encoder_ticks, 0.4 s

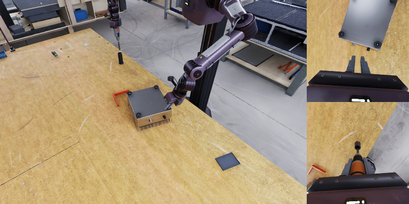R joints 89 54 -109 66 -72 8 -31, 536 -434 1043, -1 1 -100, -71 -70 0, 32. L joints 83 71 -116 76 -36 20 18, 520 449 991, 30 -30 -91, -95 -16 -26, 15. Torso joints 926. Base. Camera 897 1087 1748, -30 -65 -70, -91 41 0
3058,2662,810,2796,1230,2140,1690,32,2989,2855,727,2911,1635,2274,2257,15,926,0,0,2048

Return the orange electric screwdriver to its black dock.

3004,2638,803,2752,1285,2145,1681,0,2987,2854,727,2908,1638,2276,2258,15,927,0,0,2048
